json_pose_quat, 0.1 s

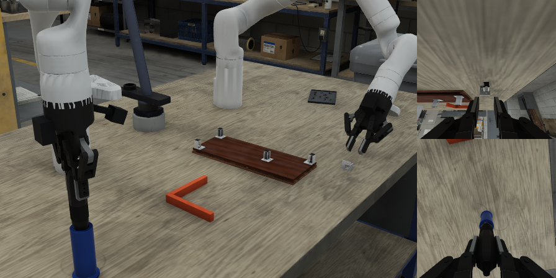R 439 -588 187, 0 1 -100, 98 -21 0, 28. L 608 162 58, 0 -74 -68, 100 0 0, 26. Camera 1074 -1027 571, -58 72 -38, 77 63 1
{"right": {"position": [0.439, -0.588, 0.187], "rotation": [0.001, -0.778, -0.628, -0.003], "gripper": 0.028}, "left": {"position": [0.608, 0.162, 0.058], "rotation": [0.284, 0.648, 0.647, -0.286], "gripper": 0.026}}

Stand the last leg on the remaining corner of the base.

{"right": {"position": [0.439, -0.588, 0.188], "gripper": 0.000}, "left": {"position": [0.608, 0.156, 0.046], "rotation": [0.287, 0.644, 0.648, -0.288]}}
